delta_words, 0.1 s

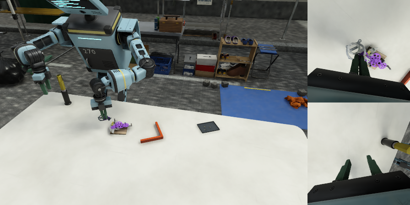R -626 595 952, 0 100 0, -10 0 100, 48. L -296 733 869, 3 100 -3, 97 -3 24, 4. Base. Camera 818, 0 59 81, 100 1 0

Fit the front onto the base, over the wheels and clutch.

R right 0 L right 39 up 1 near 6 ccw 14 close 4 B500500500
